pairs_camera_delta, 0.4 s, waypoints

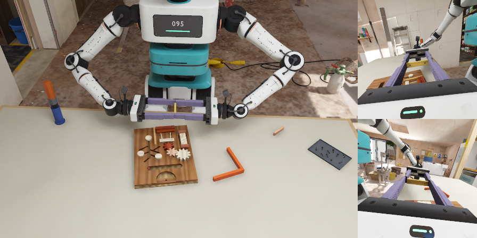R -29 -42 1301, 100 3 -4, -5 64 -77, 83. L -5 -41 1299, -100 -4 4, 6 -65 75, 73. Base. Camera 975, 0 -75 -66

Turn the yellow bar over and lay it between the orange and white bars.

R: position x=+1 y=+0 z=+0 rotation rx=+0.0 ry=+0.0 rz=-0.1 grip=-14 | L: position x=-1 y=+0 z=+0 rotation rx=-0.1 ry=+0.3 rz=-0.1 grip=-4 | base forward=+0 left=+0 turn_left=+0.0
